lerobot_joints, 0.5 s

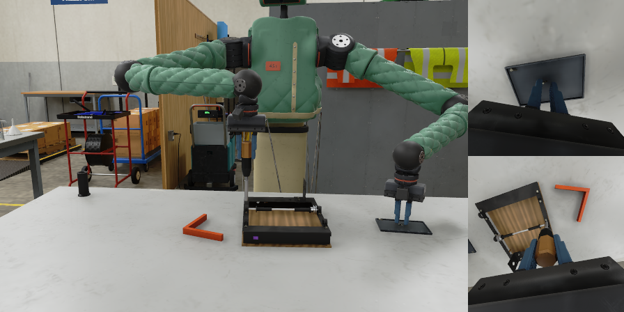R joints 77 39 -86 105 -101 89 -115, 751 -116 237, -2 0 -100, 0 -100 0, 31. L joints 43 57 -64 102 63 -80 -165, 696 373 25, 0 0 -100, 46 89 0, 16. Torso joints 782. Camera 1870 -38 475, -97 -10 -21, -10 99 0
{"right_j1.pos": 76.7, "right_j2.pos": 39.1, "right_j3.pos": -85.8, "right_j4.pos": 104.7, "right_j5.pos": -100.6, "right_j6.pos": 89.0, "right_j7.pos": -114.6, "right_grip.pos": 28, "left_j1.pos": 42.5, "left_j2.pos": 56.7, "left_j3.pos": -64.3, "left_j4.pos": 102.2, "left_j5.pos": 62.7, "left_j6.pos": -79.8, "left_j7.pos": -165.1, "left_grip.pos": 15, "t1.pos": 781.6}

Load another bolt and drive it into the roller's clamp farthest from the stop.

{"right_j1.pos": 76.7, "right_j2.pos": 39.1, "right_j3.pos": -85.7, "right_j4.pos": 104.7, "right_j5.pos": -100.5, "right_j6.pos": 89.0, "right_j7.pos": -114.6, "right_grip.pos": 19, "left_j1.pos": 49.8, "left_j2.pos": 58.2, "left_j3.pos": -74.1, "left_j4.pos": 102.3, "left_j5.pos": 65.5, "left_j6.pos": -75.6, "left_j7.pos": -171.6, "left_grip.pos": 15, "t1.pos": 781.4}
